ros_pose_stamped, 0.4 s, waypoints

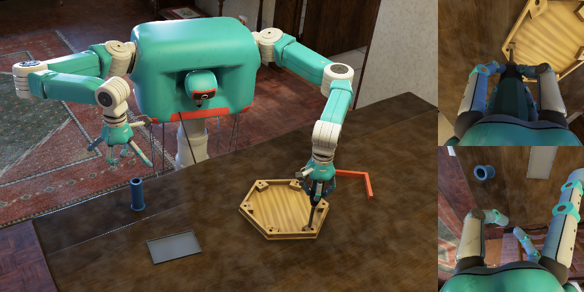R 432 -320 280, 1 0 -100, 80 -61 0, 16, tips 0 -15 111, 95 0 110, 0 15 111, -96 0 109. L 584 235 168, 1 2 -100, -41 -91 -2, 26, tips 0 20 121, 20 0 122, 0 -20 122, -20 0 122. Base. Camera 1527 -386 1104, -77 25 -58, 28 96 4
right_pose: {position: {x: 0.4319, y: -0.3199, z: 0.2799}, orientation: {x: 0.896, y: 0.444, z: 0.003, w: 0.001}}
right_gripper: {position: 0.0163}
right_thumb: {thumb_x: 0.0000, thumb_y: -0.0148, thumb_z: 0.1111}
right_index: {index_x: 0.0950, index_y: 0.0000, index_z: 0.1096}
right_middle: {middle_x: 0.0000, middle_y: 0.0149, middle_z: 0.1113}
right_ring: {ring_x: -0.0958, ring_y: 0.0000, ring_z: 0.1087}
left_pose: {position: {x: 0.5843, y: 0.2352, z: 0.1677}, orientation: {x: -0.978, y: 0.209, z: -0.003, w: 0.011}}
left_gripper: {position: 0.0265}
left_thumb: {thumb_x: 0.0000, thumb_y: 0.0200, thumb_z: 0.1213}
left_index: {index_x: 0.0196, index_y: 0.0000, index_z: 0.1219}
left_middle: {middle_x: 0.0000, middle_y: -0.0199, middle_z: 0.1223}
left_ring: {ring_x: -0.0202, ring_y: 0.0000, ring_z: 0.1222}
base: {forward: 0.0000, left: 0.0000, turn_left: 0.000}

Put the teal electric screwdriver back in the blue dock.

right_pose: {position: {x: 0.4330, y: -0.3195, z: 0.2795}, orientation: {x: 0.896, y: 0.444, z: 0.002, w: 0.001}}
right_thumb: {thumb_x: 0.0000, thumb_y: -0.0145, thumb_z: 0.1111}
right_index: {index_x: 0.0972, index_y: 0.0000, index_z: 0.1074}
right_middle: {middle_x: 0.0000, middle_y: 0.0152, middle_z: 0.1110}
right_ring: {ring_x: -0.0954, ring_y: 0.0000, ring_z: 0.1094}
left_pose: {position: {x: 0.5839, y: 0.2363, z: 0.1601}, orientation: {x: -0.978, y: 0.209, z: 0.000, w: 0.011}}
left_gripper: {position: 0.0113}
left_thumb: {thumb_x: 0.0000, thumb_y: -0.0081, thumb_z: 0.1023}
left_index: {index_x: -0.0215, index_y: -0.0030, index_z: 0.0870}
left_middle: {middle_x: 0.0010, middle_y: 0.0211, middle_z: 0.0883}
left_ring: {ring_x: 0.0209, ring_y: -0.0030, ring_z: 0.0883}
